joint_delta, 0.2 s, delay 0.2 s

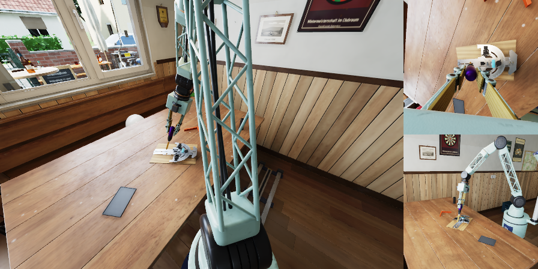R joints 42 22 120 33 36 4, 583 -346 958, 29 17 -94, -91 -27 -33, 34. Torso joints 12. Base. Head -56 37. Camera 29 137 1456, 45 -67 -60, -83 -56 0

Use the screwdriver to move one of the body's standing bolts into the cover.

R479476483391524425466
